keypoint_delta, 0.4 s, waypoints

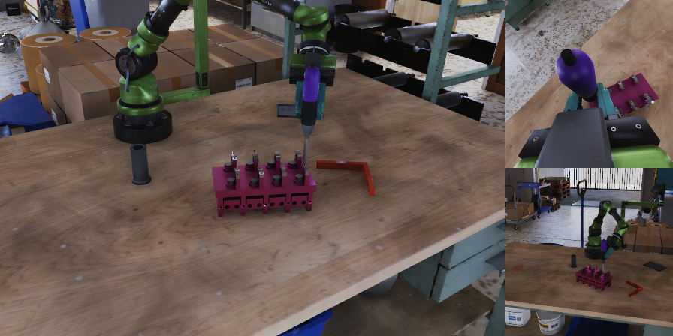R 128 400 946, -8 69 -72, -99 0 12, 31. Camera 631, 1 49 87, 100 -2 0

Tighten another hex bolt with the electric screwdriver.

R499504501470500503532500496
